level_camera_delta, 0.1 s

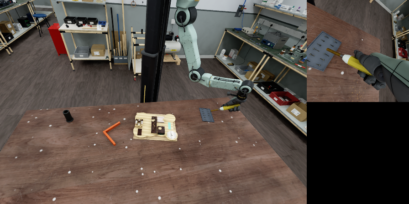R 675 751 720, 1 86 -51, 29 49 82, 0, tips 78 115 95, 28 51 98, 7 43 80, -15 41 70. Base. Camera 1592, 6 68 73, 100 -9 0

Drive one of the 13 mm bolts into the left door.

R528505507505493501500t500499501i500499497m500502496r499504497 B500500500
